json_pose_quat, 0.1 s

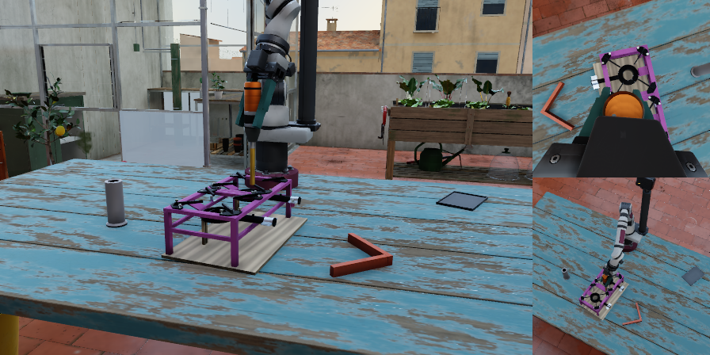R 484 76 258, 40 -18 -90, -42 -91 0, 35. Camera 1343 339 364, -94 -25 -24, -26 97 1
{"arm": {"position": [0.484, 0.076, 0.258], "rotation": [0.048, 0.952, -0.207, 0.222], "gripper": 0.035}}

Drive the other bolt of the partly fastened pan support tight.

{"arm": {"position": [0.505, 0.083, 0.255], "rotation": [0.053, 0.946, -0.232, 0.220], "gripper": 0.000}}
